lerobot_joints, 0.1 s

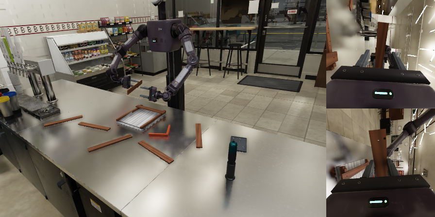R joints 50 29 -77 56 -68 57 84, 429 -32 211, -34 93 -17, -6 16 99, 37. L joints 25 36 -64 59 1 65 -50, 518 102 194, 34 -93 17, -5 16 99, 62. Torso joints 879. Base. Camera 1640 1214 751, -71 -57 -42, -60 80 -6
{"right_j1.pos": 49.6, "right_j2.pos": 29.4, "right_j3.pos": -76.8, "right_j4.pos": 56.1, "right_j5.pos": -68.4, "right_j6.pos": 57.0, "right_j7.pos": 84.0, "right_grip.pos": 33, "left_j1.pos": 25.2, "left_j2.pos": 36.4, "left_j3.pos": -63.8, "left_j4.pos": 59.0, "left_j5.pos": 1.4, "left_j6.pos": 65.0, "left_j7.pos": -49.8, "left_grip.pos": 56, "t1.pos": 879.2, "forward.pos": 0.0, "left.pos": 0.0, "turn_left.pos": 0.0}

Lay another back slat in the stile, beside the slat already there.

{"right_j1.pos": 49.6, "right_j2.pos": 29.5, "right_j3.pos": -76.8, "right_j4.pos": 56.1, "right_j5.pos": -68.4, "right_j6.pos": 57.0, "right_j7.pos": 84.0, "right_grip.pos": 0, "left_j1.pos": 25.2, "left_j2.pos": 36.4, "left_j3.pos": -63.8, "left_j4.pos": 59.2, "left_j5.pos": 1.4, "left_j6.pos": 64.8, "left_j7.pos": -49.8, "left_grip.pos": 56, "t1.pos": 879.2, "forward.pos": 0.0, "left.pos": 0.0, "turn_left.pos": 0.0}
